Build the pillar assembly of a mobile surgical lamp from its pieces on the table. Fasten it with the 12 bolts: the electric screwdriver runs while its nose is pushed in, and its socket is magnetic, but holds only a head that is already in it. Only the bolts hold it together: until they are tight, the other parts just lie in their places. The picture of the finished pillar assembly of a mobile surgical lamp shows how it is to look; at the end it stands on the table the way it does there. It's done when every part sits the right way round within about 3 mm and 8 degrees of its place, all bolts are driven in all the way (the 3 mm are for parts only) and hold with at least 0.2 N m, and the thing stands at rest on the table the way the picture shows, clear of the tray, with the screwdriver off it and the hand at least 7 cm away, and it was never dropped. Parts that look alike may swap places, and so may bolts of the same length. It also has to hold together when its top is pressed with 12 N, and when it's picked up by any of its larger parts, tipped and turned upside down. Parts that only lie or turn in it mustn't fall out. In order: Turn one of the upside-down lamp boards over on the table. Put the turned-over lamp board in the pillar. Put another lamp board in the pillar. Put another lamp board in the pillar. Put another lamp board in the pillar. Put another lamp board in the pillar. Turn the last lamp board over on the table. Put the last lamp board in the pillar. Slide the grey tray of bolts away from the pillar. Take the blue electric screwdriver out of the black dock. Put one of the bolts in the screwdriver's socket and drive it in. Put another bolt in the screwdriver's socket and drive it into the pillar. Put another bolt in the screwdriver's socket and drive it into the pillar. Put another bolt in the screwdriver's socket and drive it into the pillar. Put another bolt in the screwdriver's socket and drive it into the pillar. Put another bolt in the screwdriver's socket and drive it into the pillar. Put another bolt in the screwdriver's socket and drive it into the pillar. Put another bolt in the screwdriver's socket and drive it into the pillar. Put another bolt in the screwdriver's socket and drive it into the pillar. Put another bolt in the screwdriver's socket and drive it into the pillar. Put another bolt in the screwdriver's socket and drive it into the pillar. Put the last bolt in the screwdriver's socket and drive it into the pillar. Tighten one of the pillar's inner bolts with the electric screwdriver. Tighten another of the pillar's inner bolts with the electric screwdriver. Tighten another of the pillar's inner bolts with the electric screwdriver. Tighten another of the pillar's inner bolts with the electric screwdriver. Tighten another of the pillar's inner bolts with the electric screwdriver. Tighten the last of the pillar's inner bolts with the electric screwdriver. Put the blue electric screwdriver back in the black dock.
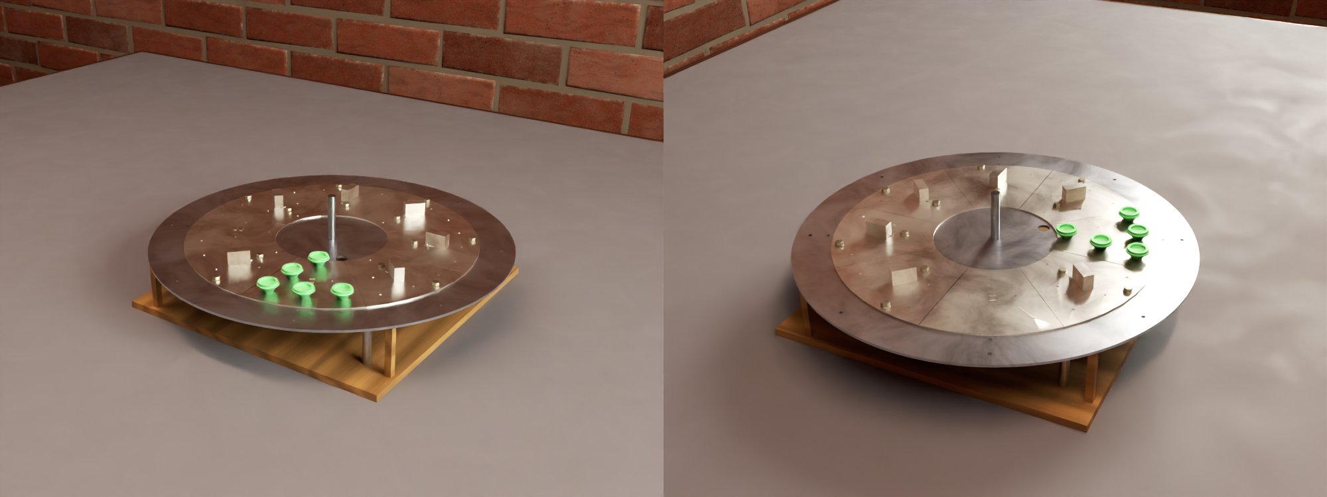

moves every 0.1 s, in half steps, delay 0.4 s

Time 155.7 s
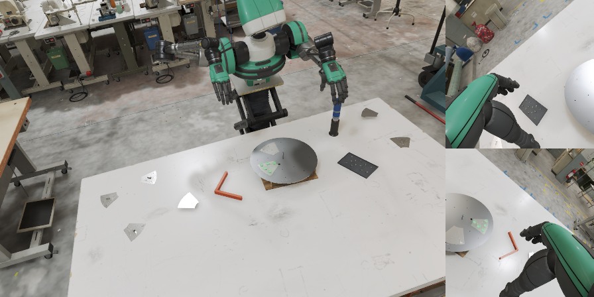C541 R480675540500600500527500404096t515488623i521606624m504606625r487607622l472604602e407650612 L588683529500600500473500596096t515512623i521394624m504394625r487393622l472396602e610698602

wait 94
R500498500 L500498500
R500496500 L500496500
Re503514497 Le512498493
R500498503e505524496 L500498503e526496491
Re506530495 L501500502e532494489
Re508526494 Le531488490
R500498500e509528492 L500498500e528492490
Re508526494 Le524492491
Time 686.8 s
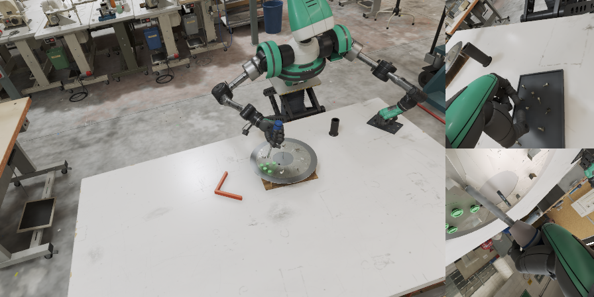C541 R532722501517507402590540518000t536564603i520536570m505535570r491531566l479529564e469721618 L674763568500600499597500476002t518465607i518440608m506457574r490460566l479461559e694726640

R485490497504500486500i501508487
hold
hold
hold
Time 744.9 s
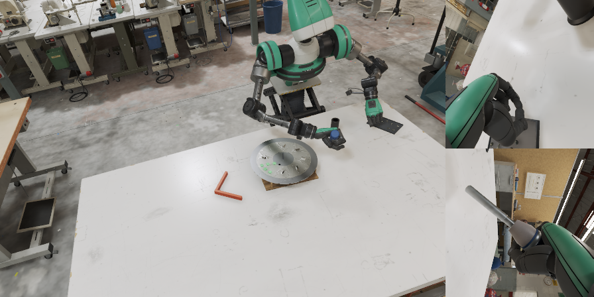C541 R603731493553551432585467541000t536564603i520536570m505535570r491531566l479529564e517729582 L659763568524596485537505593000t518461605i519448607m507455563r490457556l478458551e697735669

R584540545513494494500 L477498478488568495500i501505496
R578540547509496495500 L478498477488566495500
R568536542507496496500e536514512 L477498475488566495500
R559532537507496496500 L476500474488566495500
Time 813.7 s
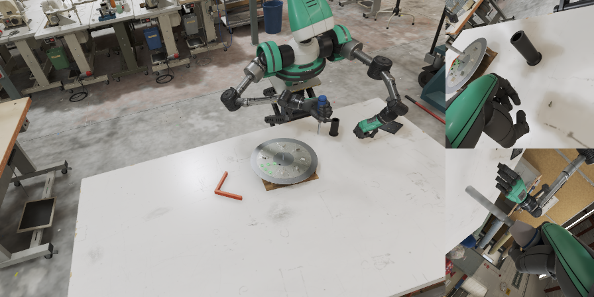C541 R588705516543508410589514544000t535564603i520537569m505535569r491531565l479530563e482719596 L638756539500600500598500479002t518466606i518440608m506457574r490460566l479461559e676704612

L512520521498446501500
L510516518498454501500e538494546
L507510515500464500500
L505504509500476500500
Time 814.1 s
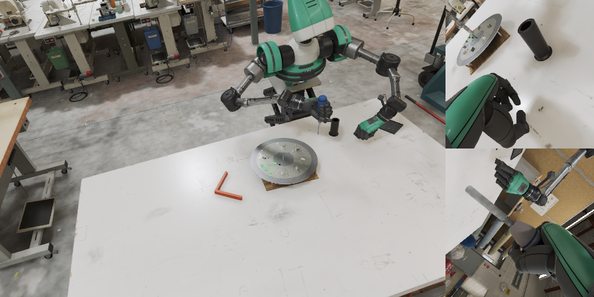C541 R589705516543508410589514544000t535564603i520537569m505535569r491531565l479530563e482719596 L641760542500600500599500513002t518466606i518440608m506457574r490460566l479461559e688706621

hold
hold
Rm500508489 L500498500500500500500
hold
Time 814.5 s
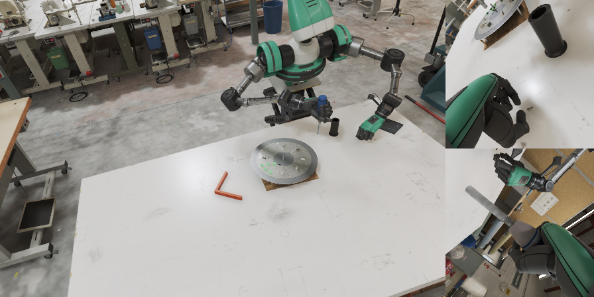C541 R589705516543508410589514544000t535564603i520537569m505535569r491531565l479530563e482719596 L643763546500600500589500546002t518466606i518440608m506457574r490460566l479461559e696705631

hold
Rl500509485
hold
hold
hold
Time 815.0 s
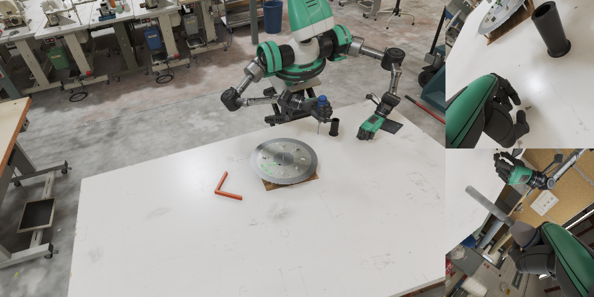C541 R589705516543508410589514544000t535564603i520537569m505535569r491531565l479530563e482719596 L643764546500600500586500550002t518466606i518440608m506457574r490460566l479461559e697705632

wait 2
Rm501508489
hold
L500500503
L495504509500498500500
Rm500508489 L492508512
L492512512
L495512509
L497510505
L500508503
hold
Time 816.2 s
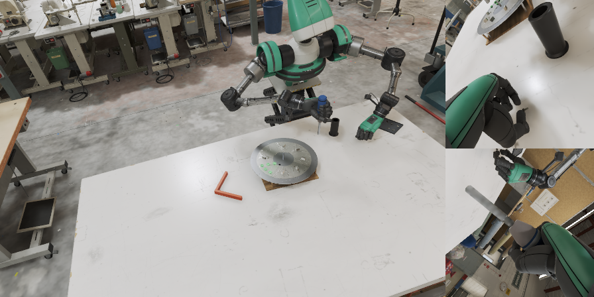C541 R589705516543508410589514544000t535564603i520537569m506535569r491531565l479530563e482719596 L642765547500600500586500551002t518466606i518440608m506457574r490460566l479461559e698705633

Rm499508489
L500500500
Ri501507487 Li500500501
hold
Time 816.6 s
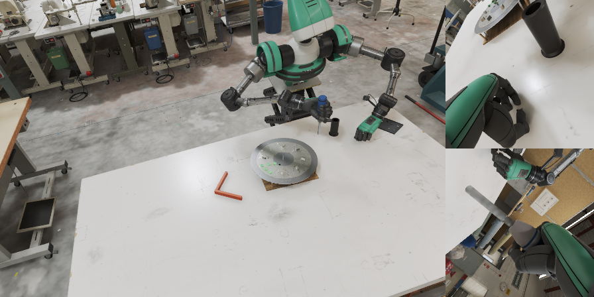C541 R589705516543508410589514544000t535564603i520537569m506535569r491531565l479530563e482719596 L642767549500600500586500551002t518466606i518440607m506457574r490460566l479461559e698706634

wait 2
Lt500498500i500503500
Lt499496500i500505500
Rm500508489
L501502502t500497500i501505500
Rl499509485 Li500505500
Lt500498500
Lt500497500i500503500
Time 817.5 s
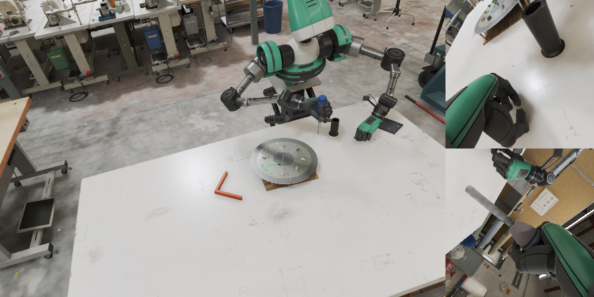C541 R588705516543508410589514544000t535564603i520537569m505535569r491531565l479530563e482719596 L641767548500600500586500551000t517463606i518443608m506457574r490460566l479461559e698707634

Lt500500499i500501500
Lt501498498i501503498m500499499r500500499
Ri501508488 Lt501497497i501504497m500500497r500500497l500500497
Lm500500497
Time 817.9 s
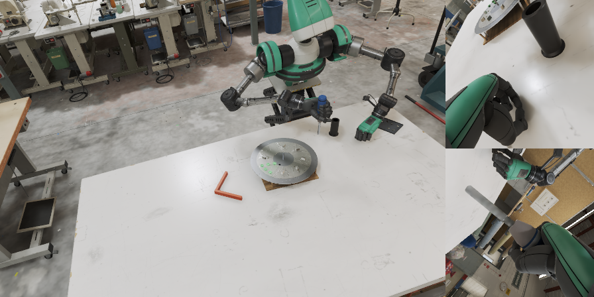C541 R588705516543508410589514544000t535564603i520537569m505535569r491531565l479530563e482719596 L641767548500600500586500551000t517461606i519447608m506457574r490460566l479461559e698707634

Lt500496498i501505498m500500497r500500497
Lm500500497r500500497l500500498
Lt500495498i501506497m500500497r500500497l500499498
Lm500500497r500500497l501499498
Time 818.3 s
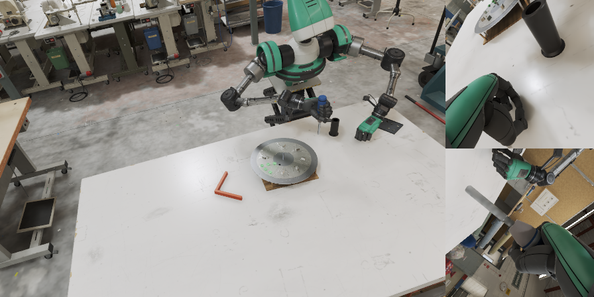C541 R588705516543508410589514544000t535564603i520537569m505535569r491531565l479530563e482719596 L642767548500600500586500551000t518461605i519448607m506456573r490460565l479461559e698707634

Lm500500497r500499497l500499498
Rm501508489 Lm500500497l500499498
Lm500500497r500499498l500500498
R501500502l500509485 Lr500499498l500499498
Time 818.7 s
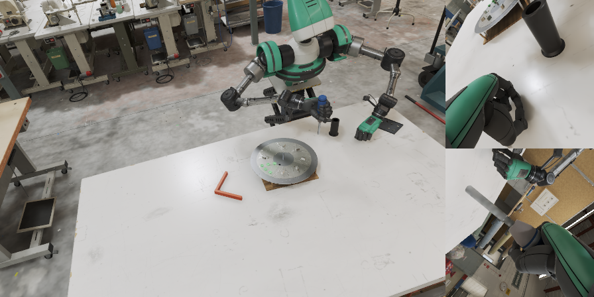C541 R588705516543508410589514544000t535564603i520537569m505535569r491531565l479530563e482719596 L642767548500600500586500551000t518461606i520448607m506457569r490460561l479460555e698707634

R508508501504500499500 L501492502m500499498
R520522499509498498500 L500484503499502498500r499499499
R539538494519496495500m500508489 L500480503493508498500m500499499r499499499
R558550488529494491500 L499482506489514496500
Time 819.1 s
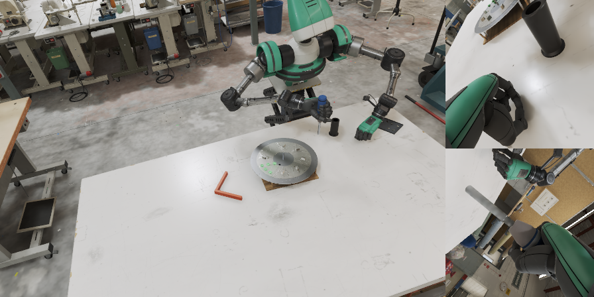C541 R588705516543508410589514544000t535564603i520537569m506535569r491531565l479530563e482719596 L642767548500600500586500551000t518461606i520448607m506456565r490459558l479459553e698707634

R571552483539492488500 L502488509486520496500
R580546481545492486500 L502496512483524496500
R584544482548490486500m499508489 L500500513482526494500
R585544484550490485500r499509487 L503500513481526493500
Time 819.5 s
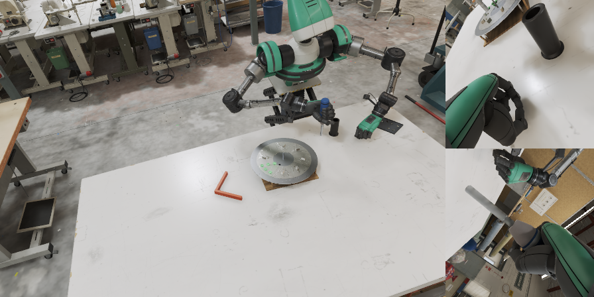C541 R595712515545515412588507547000t535564603i520537569m506535569r491531565l479530563e489724593 L642764549501600497588501548000t518461606i520448608m506455563r490458556l478458551e699706635

R586546481550490485500 L503498513479528494500
R584546480550490485500 L503498513478530495500e511498519
R584548488545492486500 L503498513479528497500
R581550501538494489500 L504498515479528499500
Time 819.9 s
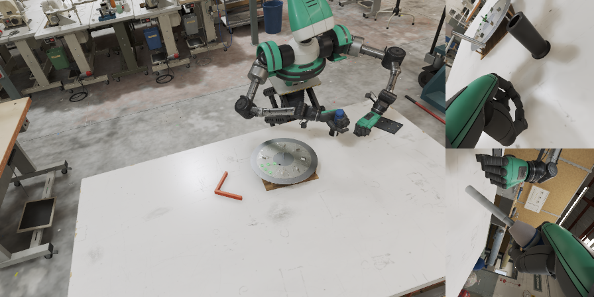C541 R612724512554537424584482551000t535564603i520537569m505535569r491531565l479530563e507730585 L642763551504599484595502531000t518461606i520448608m506455563r490458556l478458551e701706638

R573548513528496493500 L504498515479528499500t501495498
R562546521521496493500m500508489 L505500512479528499500
R552544525515498496500 L503500510482524500500
R545540523510498497500e532510510 L503500510484522500500
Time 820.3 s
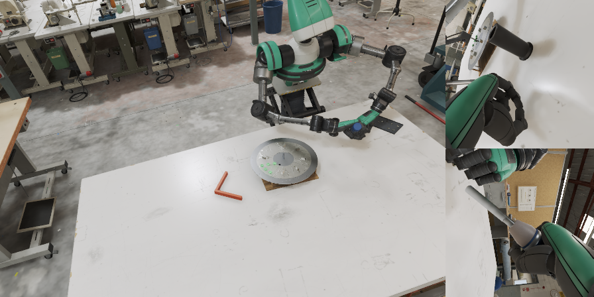C541 R631736509563554444578456545000t535564603i520537569m505535569r491531565l479530563e528733582 L643763553502595468599502510000t518461606i520448608m506455563r490458556l478458551e703707643

R534534526506500498500 L503500510486518501500
R521528529504500499500 L502504506487514500500
R511520529i502507488 L501508504492510499500
R505512525 L498512504497506500500
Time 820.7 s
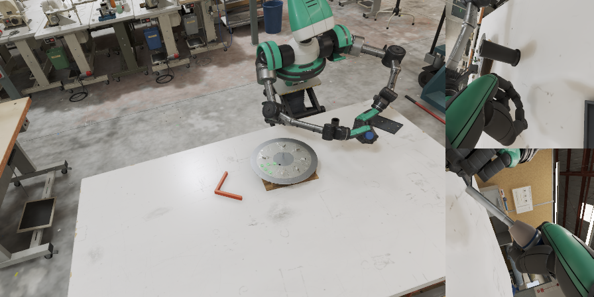C541 R643745513567558453574447541000t535564603i520537569m505535569r491531565l479530563e537735584 L643763554495589455600501493000t518461606i520448608m506455563r490458556l478458551e704708646

R503506516 L498510504
Rl499509485
hold
R498498501
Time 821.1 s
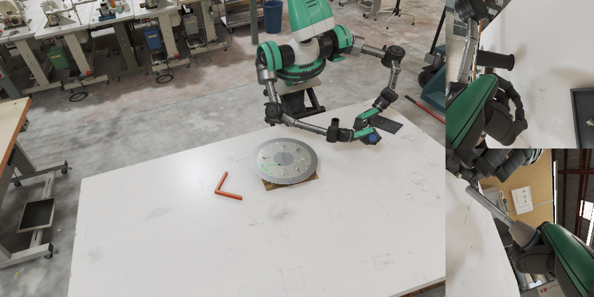C541 R649752519568558455573445539000t535564603i520537569m505535569r491531565l479530563e539738586 L644764555490585448598500481000t518461606i520448608m506455563r490458556l478458551e705710648

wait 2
Ri501508488 L500500500
L500502500
L500504500
L500504500
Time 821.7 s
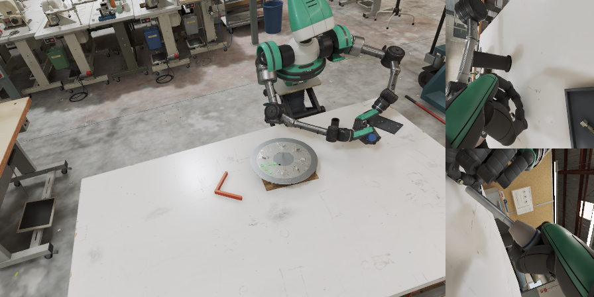C541 R649753520568558455573445539000t536564603i520537569m505535569r491531565l479530563e539739587 L643765556489585448598500480000t518461606i520448608m506455563r490458556l478458551e704711648

hold
hold
hold
Rm501508489
Rl500509485
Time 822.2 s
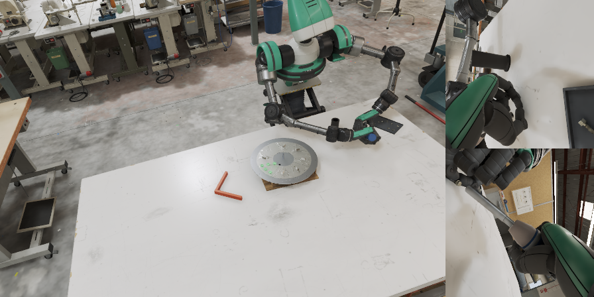C541 R649753520568558455573445539000t535564603i520537569m505535569r491531565l479530563e539739587 L644766556489585448598501480000t518461606i520448608m506455563r490458556l478458551e704711648

hold
Rm500508489
hold
Ri501508488
hold
hold
hold
Rm499508489
Rl499509485
hold
hold
hold
Rm500508489
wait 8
Lt502495497
R500500503
R498506504
R498508507 Lt501495498
hold
R501500504500500503500
hold
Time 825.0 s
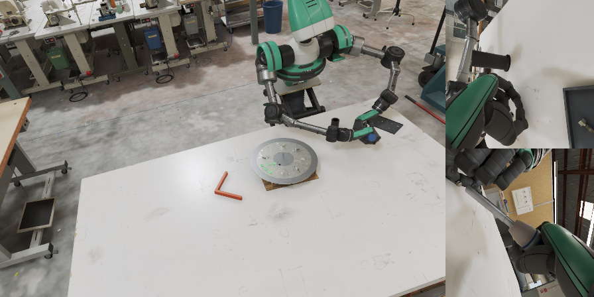C541 R649753521568558455573445539000t535564603i520537569m505535569r491531565l479530563e539739587 L644766556489585448598501480000t519461606i520448608m506455563r490458556l478458551e704711648

R500500503
R500500503l500509485
R501502504
R502502506
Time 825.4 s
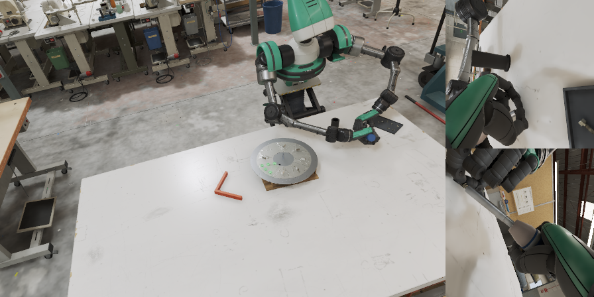C541 R649754522567558455574445540000t535564603i520537569m505535569r491531565l479530563e538740588 L644766556489585448598501480000t519461606i520448608m506455563r490458556l478458551e704711648

R502502506
R501504507m501508489
R502506509
R504506507
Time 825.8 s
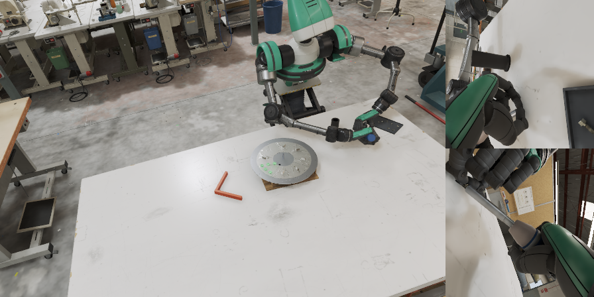C541 R649755522567558455574445539000t535564603i520537569m505535569r491531565l479530563e538741588 L644766556489585448598501480000t519461606i520448608m506455563r490458556l478458551e704711648

R504506507m500508489
R505504506
R504504507l499509485
R501502507 Lt499494497
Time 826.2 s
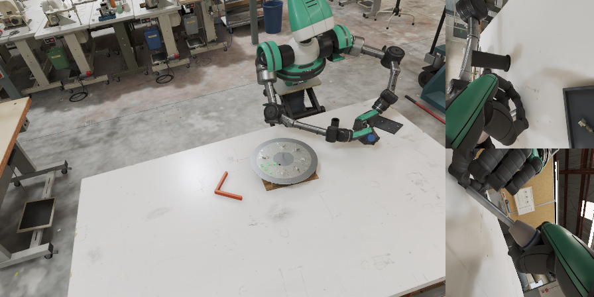C541 R650756523568559455574445539000t535564603i520537569m506535569r491531565l479530563e538741589 L644766556489585448598500480000t519461606i520448608m506455563r490458556l478458551e704711648

R498500504 L499502498
R498496501 L500500500
R499494498
R497494497
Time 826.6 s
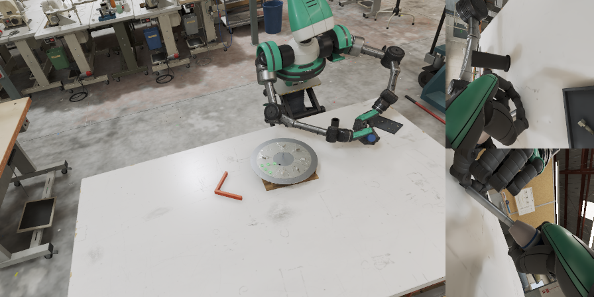C541 R650756523568559456574445539000t535564603i520537569m506535569r491531565l479530563e538741589 L644766556489585448598501480000t519461606i520448607m506455563r490458556l478458551e704711648

R496494495 L499502498
R498494494
R499494496m499508489l500509485 L500502500
hold
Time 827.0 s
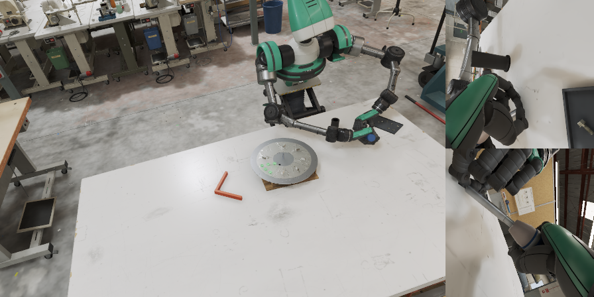C541 R650756523568559455574445540000t535564603i520537569m506535569r491531565l479530563e538741589 L644766556489585448598501480000t518460606i520448608m506455563r490458556l478458551e704711648

hold
Lt502494497
L500500503
Rm500508489r499510488
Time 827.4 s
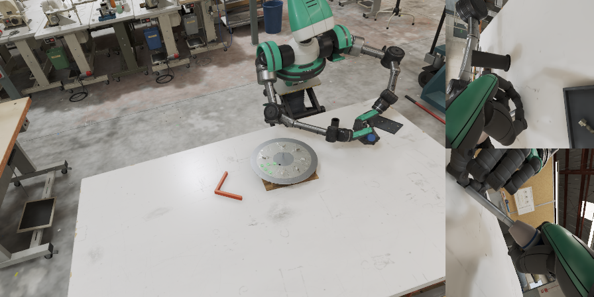C541 R649755522567558455574445540000t535564603i520537569m505535569r491531565l479530563e538741589 L644766556489585448598501481000t517460606i520448608m506455563r490458556l478458551e704711648

hold
hold
Rl499509485
hold
L498502501t502495497i500505497
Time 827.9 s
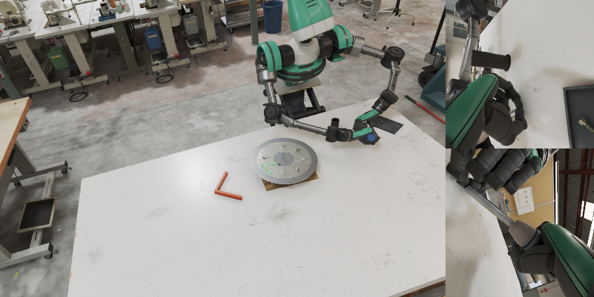C541 R649755522567558455574445540000t535564603i520537569m505535569r491531565l479530563e538741589 L644766555489585448598500480000t517460606i520448608m506455563r490458556l478458551e704711648

Lt501498499i500502499
Lt500501500i501500500
Li500499500
Lt500502500i500498500
L500502503t500503500i500497500
Lt500505500i500493501m500500501r500500501
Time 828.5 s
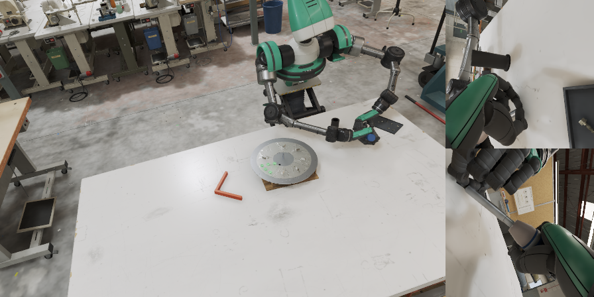C541 R649755522567558454574445539000t535564603i520537569m505535569r491531565l479530563e538741588 L644766555489585448598500480000t518461606i519448608m506455563r490458556l478458551e704711648

R498498501 Li499492501m500501505r500502503l500500503
Li499492501m500502507r500502506l501502505
Lt500500501i498493501m500501507r500501504l501503504
Li498495502m500500506l500502504
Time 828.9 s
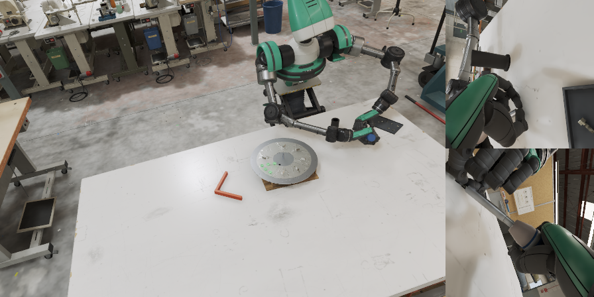C541 R649755522567558455574445540000t535564603i520537569m505535569r491531565l479530563e538741588 L644766556489585448598500481000t517463606i520447607m506455563r490458556l478458551e704711648

Lt500499500i499500501m500499504r500500505l500501504
Rr499509487l500509485 Lt501497499i501505499m500500501r500500503l500500502
R496488485 Lt501495497i501507497m500500497r500499499l501499498
R489474468498500501500 Lt501495497i501507497r500500497
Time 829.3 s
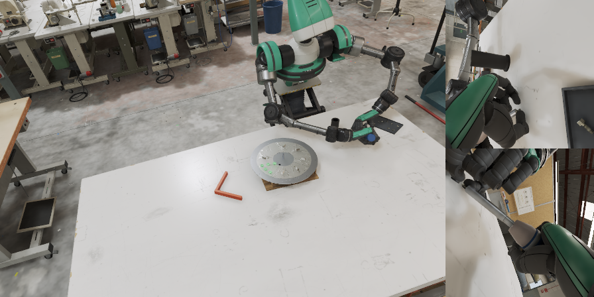C541 R649755522567558455574445540000t535564603i520537569m505535569r491531565l479530563e538741588 L644766556489585448598501480004t517466606i518438607m506457571r490459561l479461556e704711648

R470456460495502504500e484474477 Lm500500497r500500497
R447446464489506506500 Lt499504502i499497502m500500503r500501503l500501502
R430440462486508509500m501508489 L501486502500504500500t499505503i499496503m500501503r500501503
R424438462484508508500e439472483 L503474503503510497500i499495503m500500503
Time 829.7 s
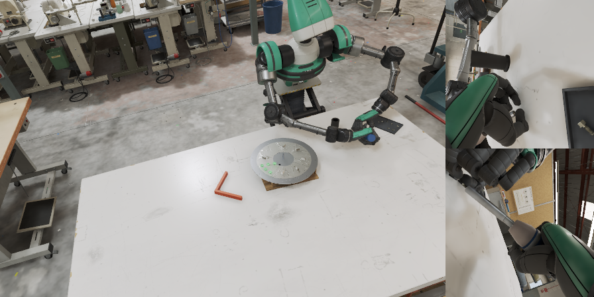C541 R649753520567558455574445540000t535564603i520537569m505535569r491531565l479530563e538740588 L643766556489585448598500480000t518462604i519442606m506457571r490459563l479460557e704711648

R420440463482508510500 L510476510506520495500i500498501m500499502r500500502l500500502
R418446467482510510500m500508489 L516488516512532493500i500499500
R413450473478512511500l499509485 L522496521516542492500i500501499e488490463
R408456477473512515500e421476505 L525496521518548490500
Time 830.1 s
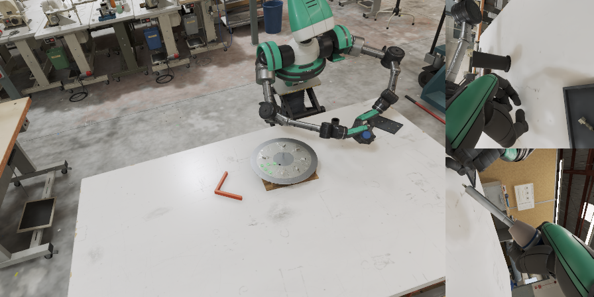C541 R637742511563557447578452541000t535564603i520537569m506535569r491531565l479530563e531735584 L644765556488585449598501478000t517465606i518441608m506457572r490460565l479461558e704711648

R405462483470514517500 L525496524518550488500i500501500
R405464485467516517500 L523498525517552486500
R406470490469516516500 L526500525517552483500
R404468491469516516500 L525500524516550482500
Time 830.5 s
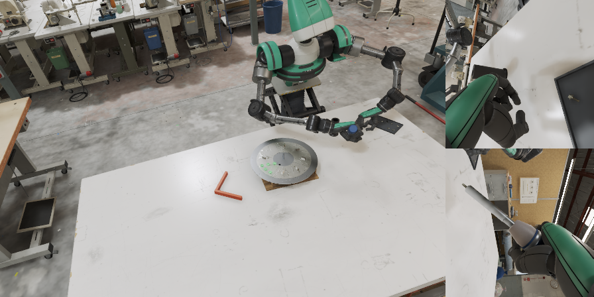C541 R618731504554551433584465541000t535564603i520537569m506535569r491531565l479530563e517731582 L647763560481590461589498454002t517466606i518440608m507456574r490460566l479461560e703709643

R404466491467516517500m499508489 L525500524513550481500
R404466491467514517500e432470533 L524498526512552480500
R405466488469514516500 L524498526511552478500
R402470485470516514500 L523498528509550480500e487480477
